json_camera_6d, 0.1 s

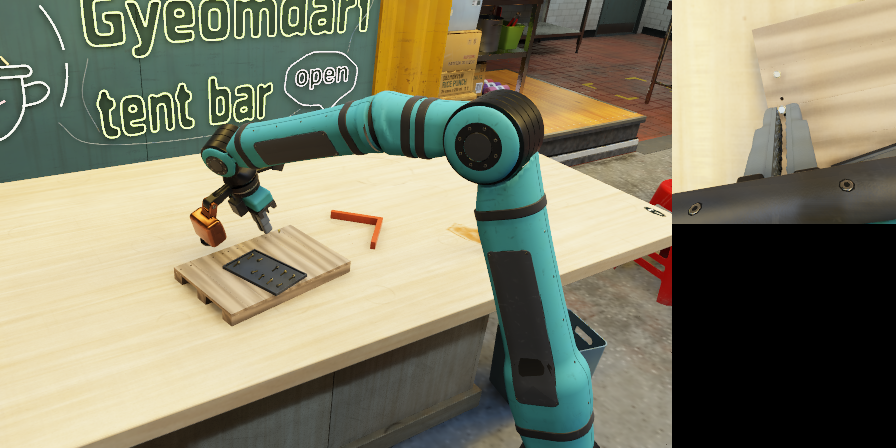R -160 5 1378, 24 67 70, 69 39 -61, 6. Base. Camera 725, 7 -88 -47
{"arm": {"position": [-0.160, 0.005, 1.378], "rotation": [0.684, -0.631, 0.365, 0.687, 0.390, -0.613], "gripper": 0.006}, "base": [0.000, 0.000, 0.000]}

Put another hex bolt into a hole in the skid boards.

{"arm": {"position": [-0.159, 0.008, 1.381], "rotation": [0.680, -0.638, 0.362, 0.689, 0.387, -0.613], "gripper": 0.000}, "base": [0.000, 0.000, 0.000]}
